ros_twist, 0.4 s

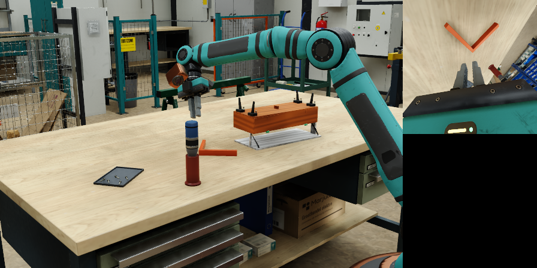R 790 314 127, -50 25 -83, -83 -40 38, 13. Camera -587 1229 505, 80 -54 -26, -57 -82 -2

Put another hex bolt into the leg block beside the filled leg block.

twist: {linear: {x: -0.063, y: 0.231, z: -0.024}, angular: {x: 0.53, y: 0.00, z: 0.34}}
gripper: {position: 0.013}
